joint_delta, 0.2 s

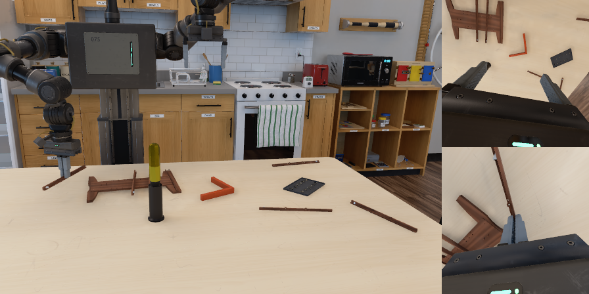R joints 84 17 -111 92 -68 -6 8, 509 -141 65, 0 1 -100, -40 -92 0, 3. L joints 134 32 -125 89 -83 36 138, 541 329 436, 0 0 -100, 0 100 0, 110. Torso joints 763. Base. Camera 1770 156 503, -95 18 -27, 18 98 2

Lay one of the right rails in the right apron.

R499428506475495506463497 L500500500501500500500500
